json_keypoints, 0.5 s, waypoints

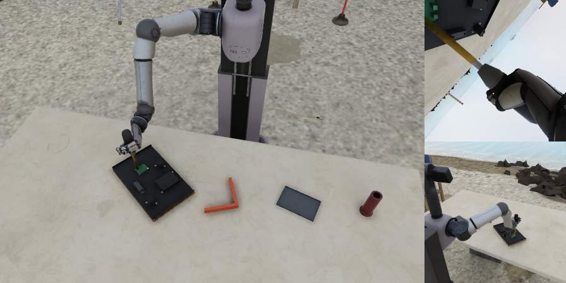R 633 -354 178, 75 -63 -20, 65 76 2, 0, tips 13 34 101, 17 38 104, 4 34 101, -11 39 102. Base. Camera 1311 155 1125, -64 -15 -76, -21 98 -1
{"arm": {"points": [543.5, -278.3, 201.8, 627.0, -361.7, 177.9, 639.9, -346.4, 178.2], "thumb": [12.5, 33.8, 101.0], "index": [17.4, 38.3, 103.6], "middle": [3.8, 34.2, 101.4], "ring": [-10.8, 38.6, 102.5]}, "base": [0.0, 0.0, 0.000]}

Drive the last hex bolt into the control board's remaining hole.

{"arm": {"points": [544.1, -277.3, 198.1, 627.6, -360.6, 173.8, 640.6, -345.4, 174.2], "thumb": [16.4, 51.8, 94.0], "index": [14.5, 14.2, 87.2], "middle": [3.9, 30.1, 99.0]}, "base": [-0.4, 0.1, 0.000]}
